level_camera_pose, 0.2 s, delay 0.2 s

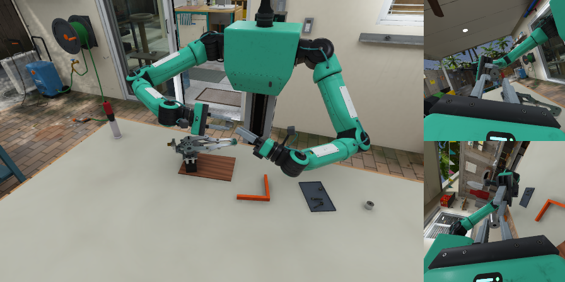R 42 438 673, 98 17 -6, -18 87 -46, 24. L 89 454 648, -81 -30 50, 32 49 81, 39. Base. Camera 1510, -2 61 79, 100 3 0
R510609418598517494482587454024 L522613412419470550532549581039 B500500500

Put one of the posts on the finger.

R510609418598517494482587454014 L517611416418471550532550581039
